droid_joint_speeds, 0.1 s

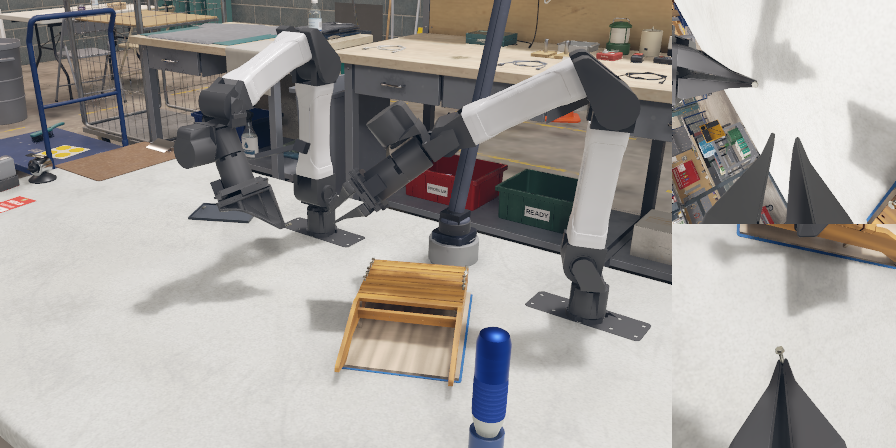R joints 0 -2 113 66 61 47, 300 -188 129, 4 48 -88, 70 61 37, 1. L joints 63 -4 122 9 103 79, 256 -95 152, 55 -59 -59, -12 64 -76, 16. Camera 1151 657 618, -71 -59 -38, -64 77 -2

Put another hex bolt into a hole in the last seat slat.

[0.44, -0.04, 0.03, -0.04, -0.19, 0.95, 1.00, 0.02, -0.02, 0.05, -0.07, 0.02, -0.01, 0.79]
